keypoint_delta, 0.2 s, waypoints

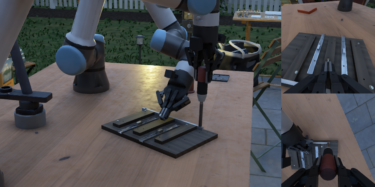R 191 369 1320, 0 100 0, 73 0 -69, 31. L 82 516 1375, -43 64 -63, -83 0 56, 2. Camera 1324, 0 31 95, 100 0 0

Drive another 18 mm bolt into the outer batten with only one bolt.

R500502500516501485485501514 L500503500504501498496501503
